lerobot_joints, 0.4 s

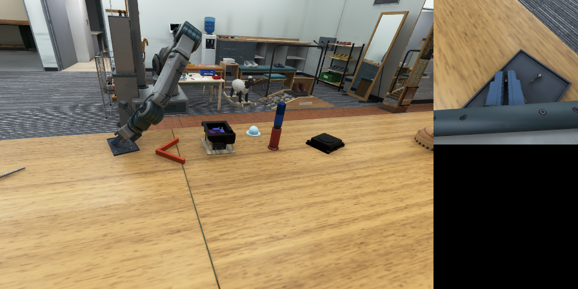R joints 76 61 -37 95 -20 50 -57, -195 -450 19, -67 37 -64, 48 88 0, 6. Torso joints 454. Base. Camera -70 -1334 458, 29 83 -47, 95 -30 6
{"j1.pos": 75.6, "j2.pos": 60.7, "j3.pos": -37.0, "j4.pos": 95.0, "j5.pos": -20.0, "j6.pos": 50.0, "j7.pos": -56.6, "grip.pos": 6, "t1.pos": 454.3, "forward.pos": 0.0, "left.pos": 0.0, "turn_left.pos": 0.0}

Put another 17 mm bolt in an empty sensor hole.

{"j1.pos": 74.6, "j2.pos": 55.4, "j3.pos": -35.9, "j4.pos": 96.3, "j5.pos": -19.5, "j6.pos": 52.0, "j7.pos": -59.1, "grip.pos": 3, "t1.pos": 454.4, "forward.pos": -0.3, "left.pos": 0.0, "turn_left.pos": 0.0}
